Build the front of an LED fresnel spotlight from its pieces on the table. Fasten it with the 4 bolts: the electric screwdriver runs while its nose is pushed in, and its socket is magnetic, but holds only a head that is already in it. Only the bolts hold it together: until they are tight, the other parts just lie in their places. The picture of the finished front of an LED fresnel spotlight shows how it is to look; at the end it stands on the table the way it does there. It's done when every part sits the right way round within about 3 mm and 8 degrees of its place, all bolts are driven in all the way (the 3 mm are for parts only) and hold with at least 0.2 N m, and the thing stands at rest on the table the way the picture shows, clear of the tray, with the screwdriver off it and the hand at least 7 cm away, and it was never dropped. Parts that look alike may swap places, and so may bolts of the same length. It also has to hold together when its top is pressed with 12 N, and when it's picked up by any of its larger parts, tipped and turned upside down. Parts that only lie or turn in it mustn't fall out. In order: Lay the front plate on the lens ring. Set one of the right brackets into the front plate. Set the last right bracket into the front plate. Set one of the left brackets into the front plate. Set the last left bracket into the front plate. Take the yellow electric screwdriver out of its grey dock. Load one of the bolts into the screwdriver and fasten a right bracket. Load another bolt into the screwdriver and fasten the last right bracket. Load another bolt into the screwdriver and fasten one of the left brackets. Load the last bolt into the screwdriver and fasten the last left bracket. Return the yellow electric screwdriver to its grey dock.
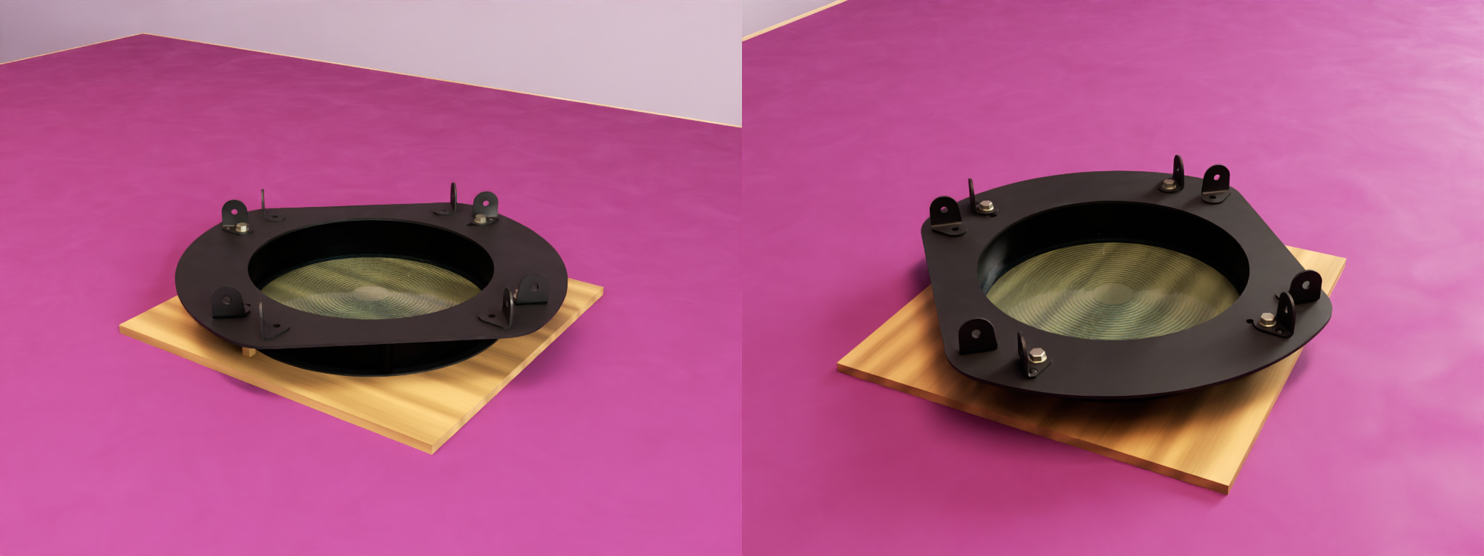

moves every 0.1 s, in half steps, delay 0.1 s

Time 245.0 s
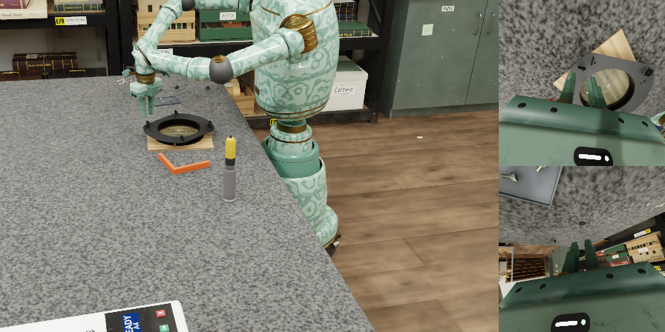C528 R424719866530571563410499544012e443642883 L421718753501600503566497575024e488661725

hold
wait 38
R504506506500502500500
R509516518500508500500
R513526527500514500500
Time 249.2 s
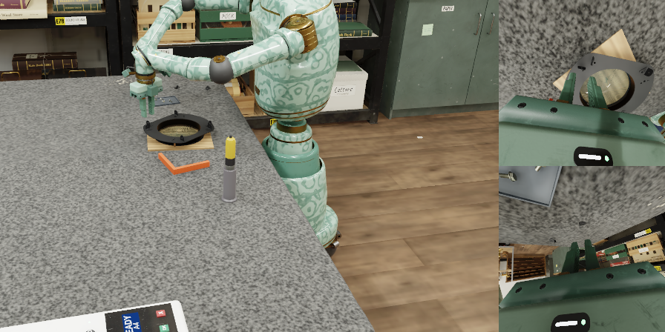C528 R425720868532571563411499546012e444643884 L421718753501600503566497575024e488661725

R516530531500516500500
R518534535500518500500
R518534535500518500500
R518530533500516500500
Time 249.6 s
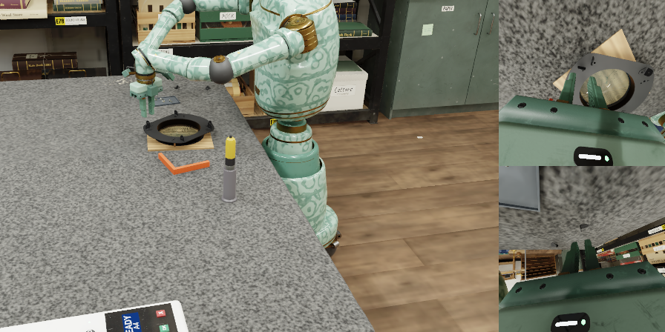C528 R428727874539571559417499555012e444646888 L421718753501600503566497575024e488661725

R515524525500512500500
R513518517500508500500
R508510510
R504504504
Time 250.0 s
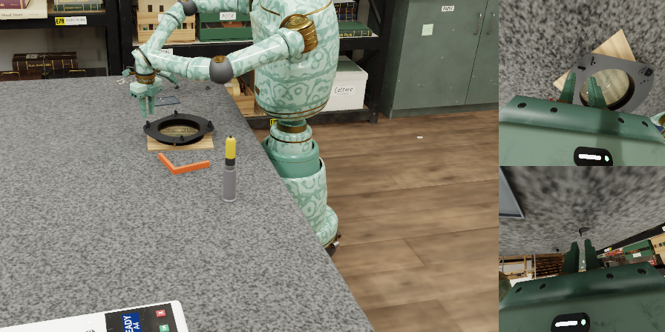C528 R431731879543571556421499562012e445650893 L421718753501600503566497575024e488661725

hold
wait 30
R502500502
R506506508500498500500
R511512511500496500500
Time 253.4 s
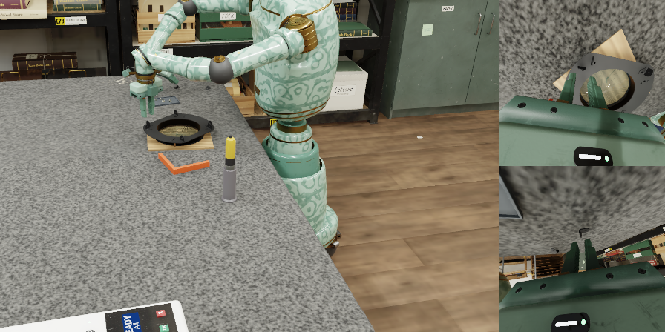C528 R431732880543571556421499562012e445650893 L421718753501600503566497575024e488661725

R513516513
R513518511
R511516511
R509512512
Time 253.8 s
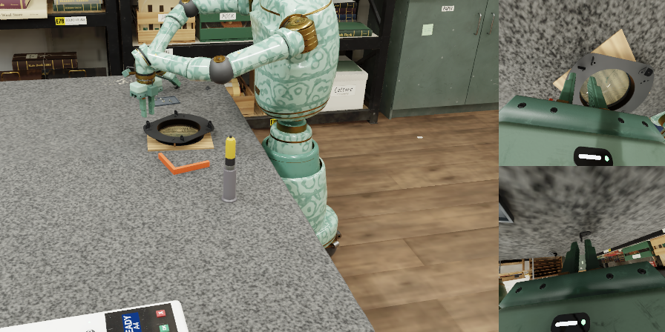C528 R433736882542571556420499560012e446652895 L421718753501600503566497575024e488661725

R508508510
R506506506
R502502504
hold
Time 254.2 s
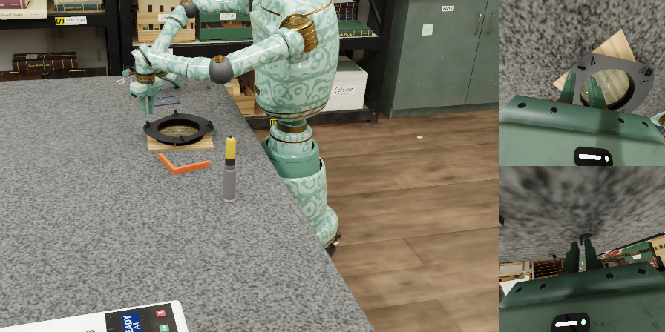C528 R435738884542571556420499560012e447653897 L421718753501600503566497575024e488661725

hold
R502500500500500502496
hold
R502498500500500500497
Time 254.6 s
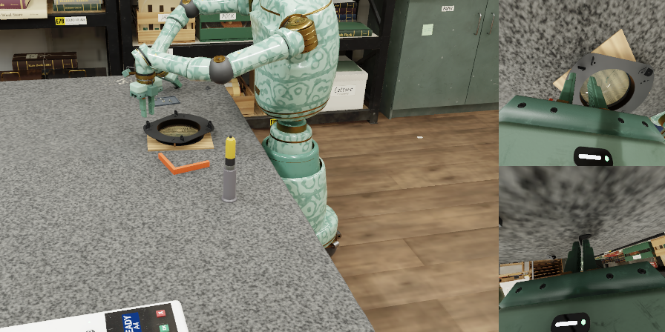C528 R435738884542571556420499560007e447653897 L421718753501600503566497575024e488661725

R500498500
hold
hold
R502498500500500500497
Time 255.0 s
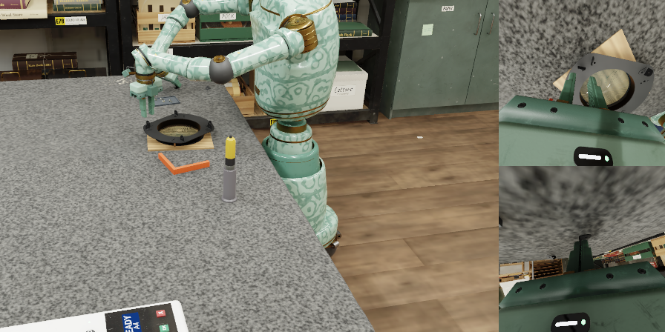C528 R434738884542571556420499560001e447653897 L421718753501600503566497575024e488661725

hold
hold
R500500500500500500504
hold
hold
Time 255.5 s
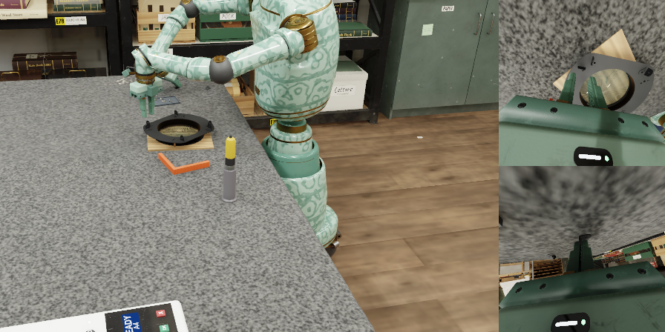C528 R435738884542571556420499560001e447653897 L421718753501600503566497575024e488661725

hold
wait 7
R502496500 L502498502500504500505
R502482500 L504494508504518500500
R502466500498500500500 L509490516508534502497
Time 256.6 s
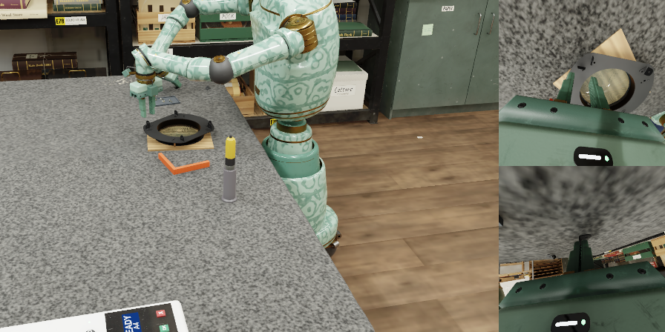C528 R435737884542571557420499560001e447653897 L421718754501600504568497574029e488661725

R502452492492496498500 L511486521510548503500
R501446482484490495500 L513484527512558503500
R502456468467482490500 L516482529514562505500
R504470458455474488500 L516482529516562507500
